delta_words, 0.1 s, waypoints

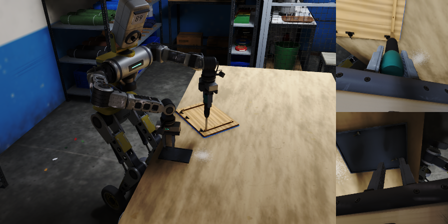R -26 850 1126, 0 100 0, -99 0 17, 30. L 170 707 1269, 0 100 0, 34 0 -94, 36. Base. Camera 888, -2 51 86, 100 4 0

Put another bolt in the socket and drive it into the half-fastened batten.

R down 1 near 1 ccw 15 L down 6 tipaway 0 close 10 B500500500
